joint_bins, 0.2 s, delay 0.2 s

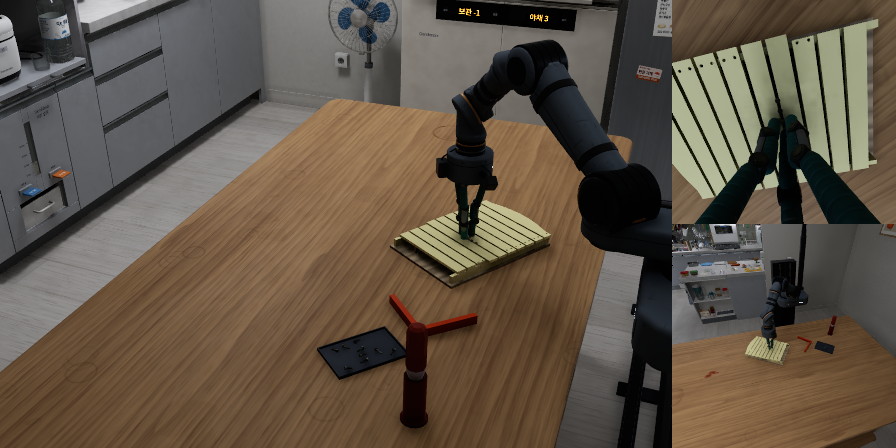R joints 1 41 50 85 -15 54 -53, 533 -287 48, -2 1 -100, 5 100 1, 10. Torso joints 710. Base. Camera 192 1249 945, 34 -80 -49, -92 -39 -2

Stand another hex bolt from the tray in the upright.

128 128 128 128 128 128 128 18 128 128 128 128
